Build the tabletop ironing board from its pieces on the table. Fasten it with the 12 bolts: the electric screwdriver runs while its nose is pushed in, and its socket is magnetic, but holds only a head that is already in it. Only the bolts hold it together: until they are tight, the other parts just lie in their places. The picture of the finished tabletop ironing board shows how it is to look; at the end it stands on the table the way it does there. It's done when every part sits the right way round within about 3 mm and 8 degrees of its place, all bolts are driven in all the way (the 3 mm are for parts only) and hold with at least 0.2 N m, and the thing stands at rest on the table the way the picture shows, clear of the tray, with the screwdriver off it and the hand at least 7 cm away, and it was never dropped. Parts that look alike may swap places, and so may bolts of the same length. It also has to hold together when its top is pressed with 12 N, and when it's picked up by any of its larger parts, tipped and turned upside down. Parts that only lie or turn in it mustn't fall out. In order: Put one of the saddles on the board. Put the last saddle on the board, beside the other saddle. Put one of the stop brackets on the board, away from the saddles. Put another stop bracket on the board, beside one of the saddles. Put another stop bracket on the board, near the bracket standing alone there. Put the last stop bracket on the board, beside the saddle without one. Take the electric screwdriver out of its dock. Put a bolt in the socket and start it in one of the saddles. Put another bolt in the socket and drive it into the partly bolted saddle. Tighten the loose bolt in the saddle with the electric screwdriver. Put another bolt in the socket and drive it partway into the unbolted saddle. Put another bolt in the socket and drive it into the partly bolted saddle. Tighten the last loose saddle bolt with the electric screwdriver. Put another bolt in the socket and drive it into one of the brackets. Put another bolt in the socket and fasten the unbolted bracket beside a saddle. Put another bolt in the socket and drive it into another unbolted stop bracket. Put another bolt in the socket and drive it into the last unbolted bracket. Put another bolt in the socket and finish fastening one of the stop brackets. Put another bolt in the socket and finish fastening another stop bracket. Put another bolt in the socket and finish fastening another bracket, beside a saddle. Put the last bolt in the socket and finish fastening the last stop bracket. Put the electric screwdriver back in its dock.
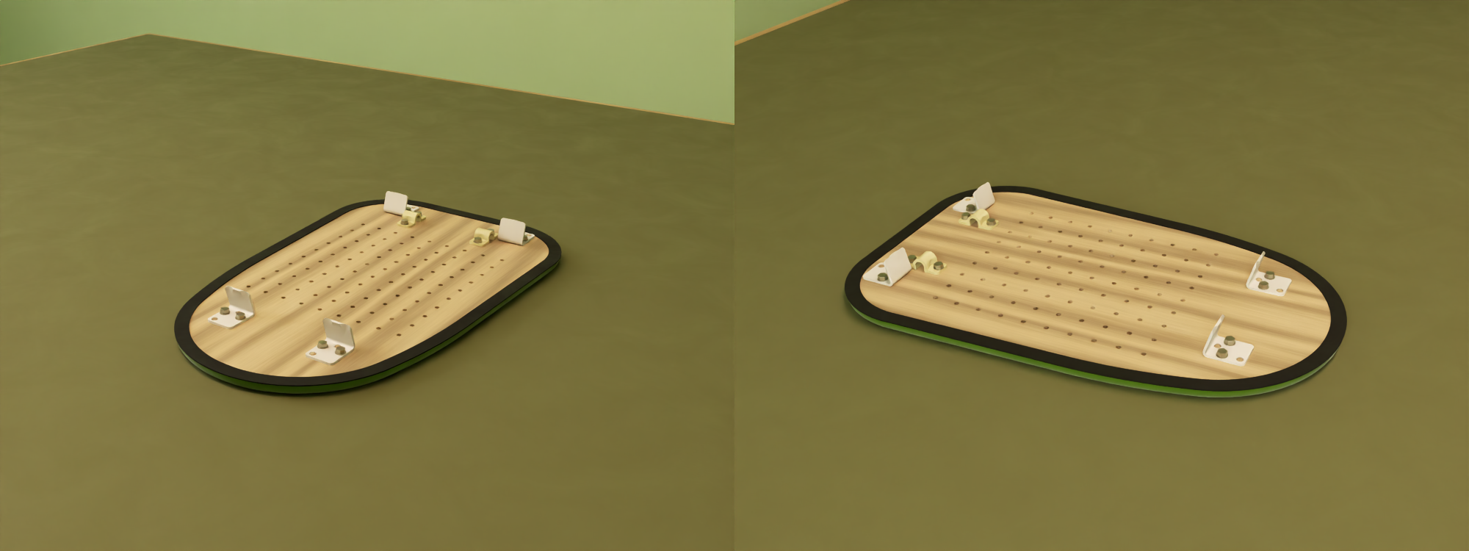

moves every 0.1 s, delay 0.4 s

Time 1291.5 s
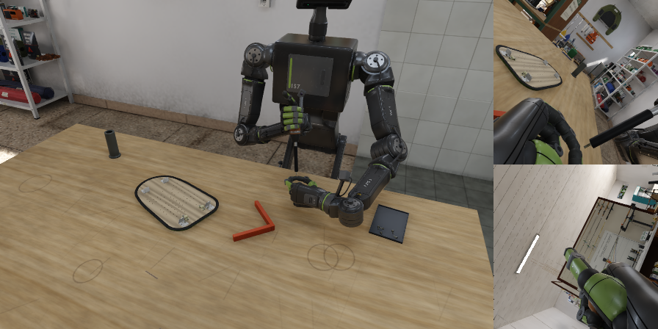C532 R543602480534452419406479473000t566595580i521532567m506529560r489527559l471544574e502667569 L540657473491513599600501509000t518458606i519448607m507456567r490459559l478459554e614639484

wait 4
R498492504 L502502499499499500500t500499499i500500499m500500501r500500501l501501501
R495484508 L507506495497499501500t500503500i500497500m500499503r500501503l501502503
R480486507502502500500 L518507490492497502500t500507500i499493500m500500504r500503504l500500503
R461496503503504499500 L529504485486495504500t500508501i499493501r500502504l500500503
R450504501504505499500 L536503483483494505500m499500502r500500502l500500503
R447507500504506499500e468496516 L539503483482493505500m499500502r500500502
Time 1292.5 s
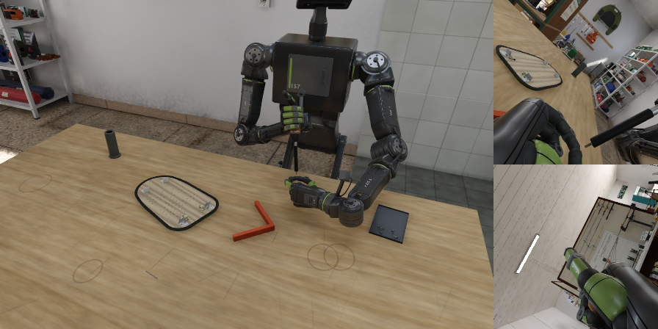C532 R542600481534452419406479473000t566595580i521532567m506529560r489527559l471544574e503667569 L540658472490514599600501509000t518458606i519447607m507456567r490459560l479460554e615639484

R447506500504506498500 L538503484482493505500m500500502r500499501
R448504499504506498500 L536502485483494505500m500500502r500499501l500500501
R449504498504505498500 L528501488487496503500m500500502r500499501
R449505498504506499500 L520501492491497502500m500500502
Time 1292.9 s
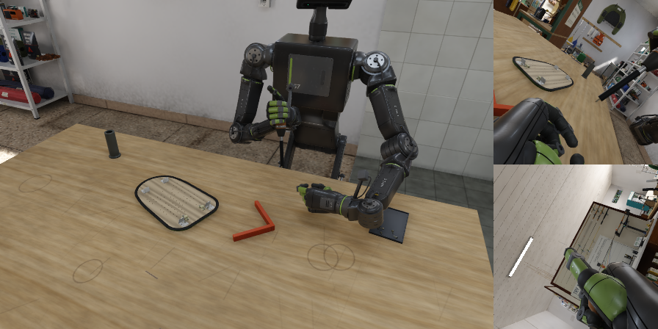C532 R525599482529456415404481477000t566595580i521532567m506529560r489527559l471544574e492666575 L553661465482533593598510516003t518466607i518440608m506456571r490460564l479461558e629638484

R449506500505506499500e472488515 L511501496495498502500
R450507502505506498500 L504500500498499501500
R451507501504506498500
R451508499504506498500
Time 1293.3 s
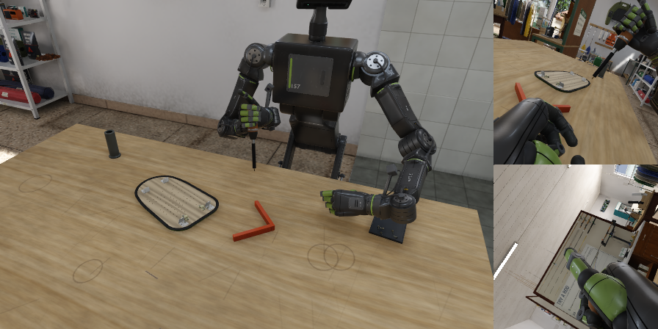C532 R503602481521460411402485484000t566595580i521532567m506529560r489527559l471544574e480663582 L566663458472551582596521520004t518467607i518440608m506456573r490460566l479461560e640636486

R450506498505506498500 L500499501
R451504499505506499500
R451504499504506499500
R450506499504506498500e480483510
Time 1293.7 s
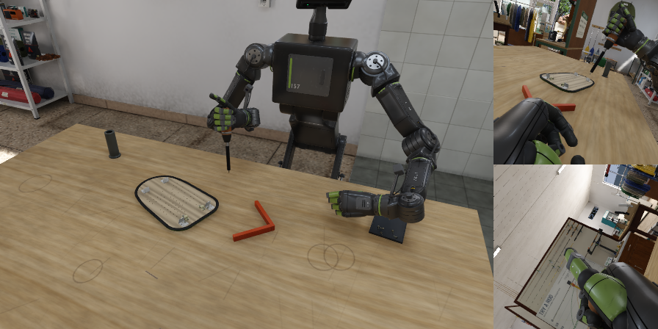C532 R481606481513465407401488491000t566595580i521532567m506529560r489527559l471544574e470658589 L568664457470553579595523521004t518467607i518440608m506456574r490460566l479461560e641636486

R449508499505505498500
R449508499505506499500
R449508498505506499500
R448508498505506498500
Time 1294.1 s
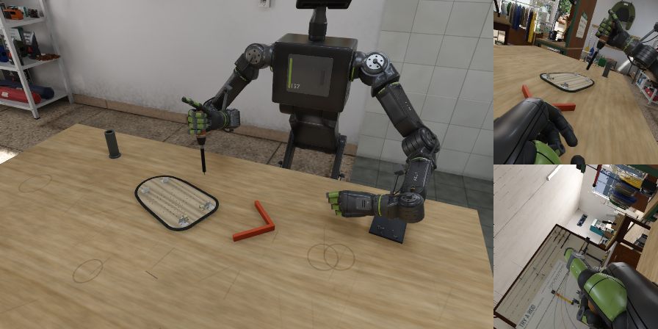C532 R459609481504470405400491499000t566595580i521532567m506529560r489527559l471544574e462651594 L568664457470553580595523521004t518467607i518440608m506456574r490460566l479461560e641636486

R448507499505506498500
R449506499505506499500
R450506499504505499500
R452509500504505498500
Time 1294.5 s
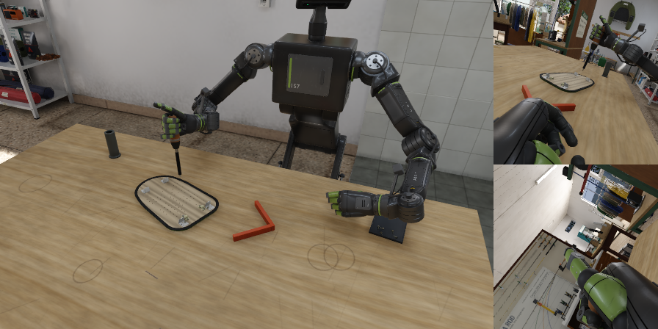C532 R436613480496476403400493506000t566595580i521532567m506529560r489527559l471544574e456645597 L568664457470553580595522521004t518467607i518440608m506456574r490460566l479461560e641636486

R466514501504504498500
R484520501
R496519500501501500500
R501511500
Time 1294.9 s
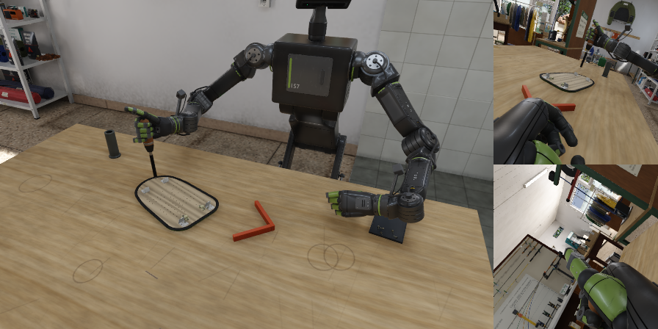C532 R413617480488482402401495513000t566595580i521532567m506529560r489527559l471544574e452641596 L568664457470553580595522521004t518467607i518440608m506456574r490460566l479461560e641636486

R501504501501501500500
R501503501
hold
hold
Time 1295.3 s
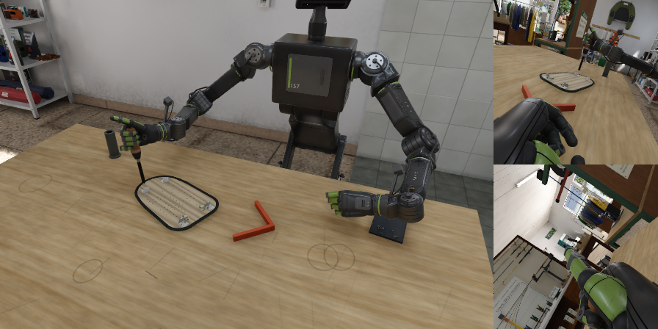C532 R406625480485484402401496516000t566595580i521532567m505529560r489527559l471544574e454643595 L568664457470553580595522521004t518467607i518440608m506456574r490460566l479461560e641636486

hold
hold
hold
hold
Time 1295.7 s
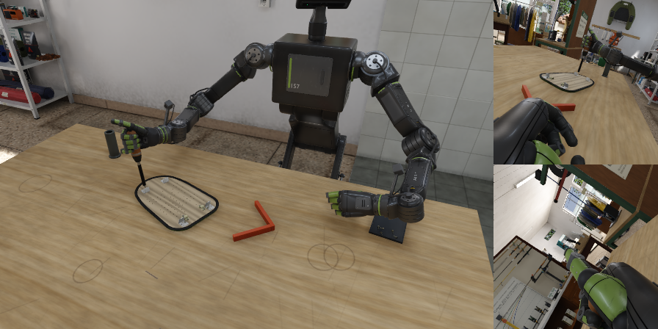C532 R406627480484485402401495516000t566595580i521532567m505529560r489527559l471544574e455643595 L568664457470553580595522521004t518467607i518440608m506456574r490460566l479461560e641636486

hold
hold
hold
hold
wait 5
